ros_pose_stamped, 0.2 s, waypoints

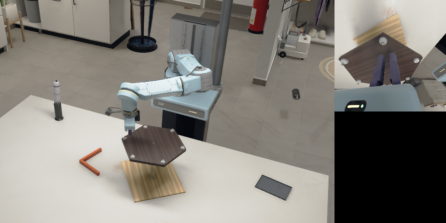R 605 -30 243, -8 -1 -100, -89 -44 8, 12. Base. Camera 1850 564 1266, -79 -27 -56, -36 93 6
pose: {position: {x: 0.6054, y: -0.0304, z: 0.2428}, orientation: {x: 0.848, y: -0.529, z: -0.031, w: 0.026}}
gripper: {position: 0.0120}
base: {forward: 0.0000, left: 0.0000, turn_left: 0.000}

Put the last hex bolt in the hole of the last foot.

pose: {position: {x: 0.5779, y: 0.0187, z: 0.2462}, orientation: {x: 0.940, y: -0.327, z: -0.083, w: 0.053}}
base: {forward: 0.0000, left: 0.0004, turn_left: 0.000}
